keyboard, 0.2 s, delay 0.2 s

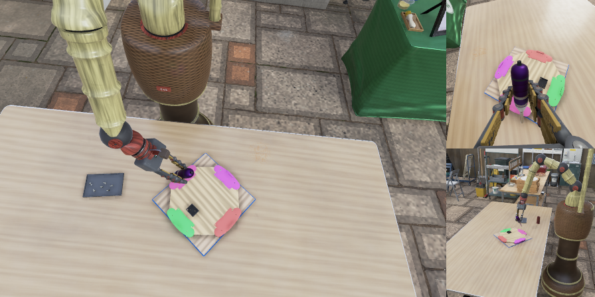R -87 790 287, 57 81 -10, -25 6 -97, 34. Base. Camera 959, 7 89 45, 100 -8 0

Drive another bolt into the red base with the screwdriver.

> d42 r7 w5 k1 q3 l6 x13
